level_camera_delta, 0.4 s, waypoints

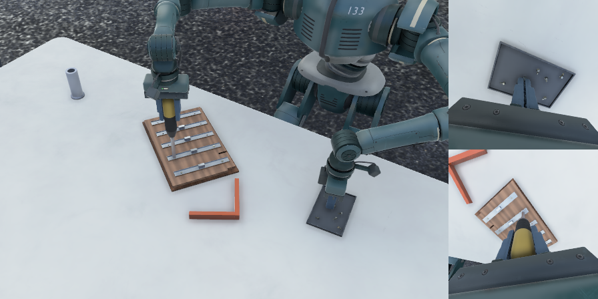R -143 756 939, 1 100 0, -100 1 4, 33. L 292 917 767, 0 100 0, -29 0 -96, 2. Base. Camera 1692, 0 68 73, 100 -1 0

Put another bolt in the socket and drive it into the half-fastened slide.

R500505500500500500468 L500501499500500500499 B500500500
